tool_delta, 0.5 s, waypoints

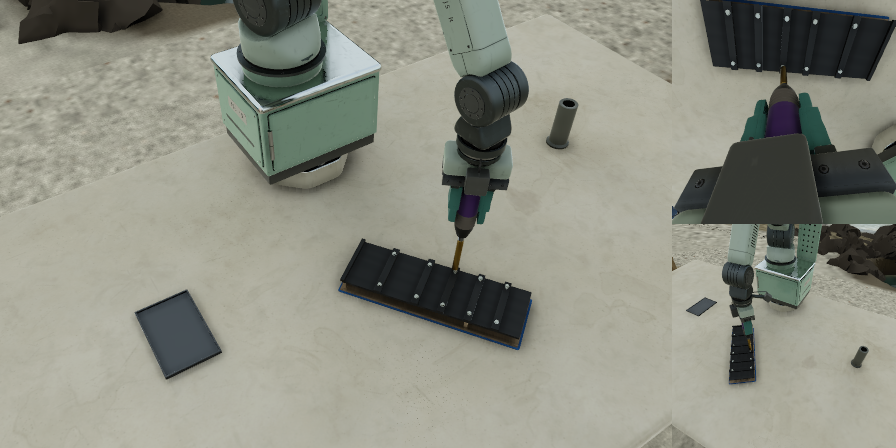R 199 720 721, -1 100 1, -99 -1 12, 33. Camera 898, -1 72 69, 100 1 0

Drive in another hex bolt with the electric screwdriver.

R499501506500500500467
